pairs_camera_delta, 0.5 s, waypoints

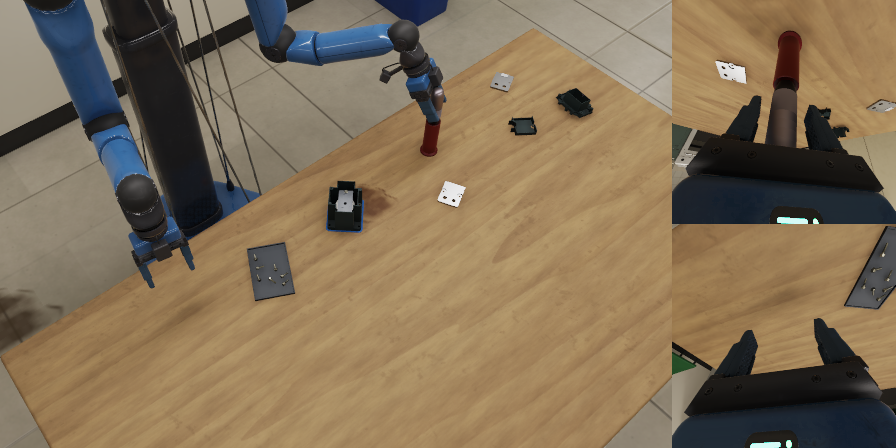R -356 101 1409, 11 72 69, 87 -40 28, 80. L 257 -298 1685, 44 64 63, 35 -77 54, 62. Base. Camera 1359, -1 -58 -81

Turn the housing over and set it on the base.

R: position x=+0 y=+0 z=+0 | L: position x=-31 y=-71 z=-84 rotation rx=-1.4 ry=+5.5 rz=-3.4
